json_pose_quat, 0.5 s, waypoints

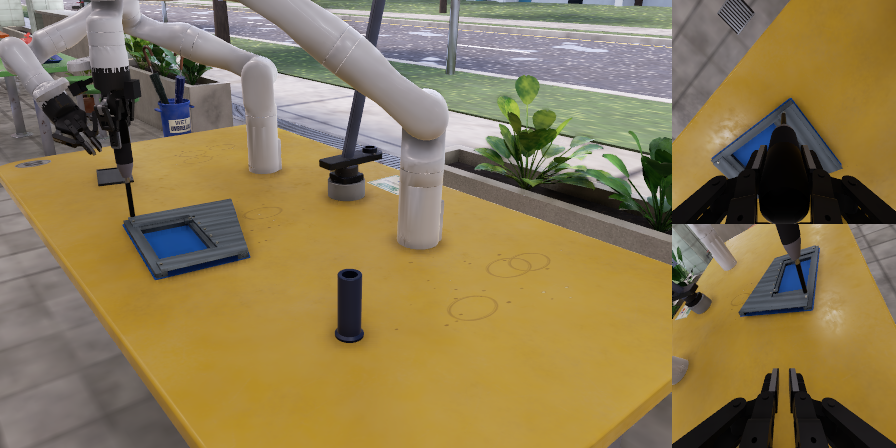R 536 -378 147, -31 67 -67, 93 7 -36, 11. L 537 -122 224, 1 -1 -100, -71 -70 0, 37. Camera 914 1144 536, -56 -73 -39, -79 61 0
{"right": {"position": [0.536, -0.378, 0.147], "rotation": [0.387, -0.670, -0.621, -0.125], "gripper": 0.011}, "left": {"position": [0.537, -0.122, 0.224], "rotation": [0.002, 0.923, -0.386, 0.004], "gripper": 0.037}}

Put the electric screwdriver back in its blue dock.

{"right": {"position": [0.536, -0.377, 0.147]}, "left": {"position": [0.537, -0.122, 0.229], "rotation": [0.003, 0.922, -0.386, 0.004], "gripper": 0.000}}
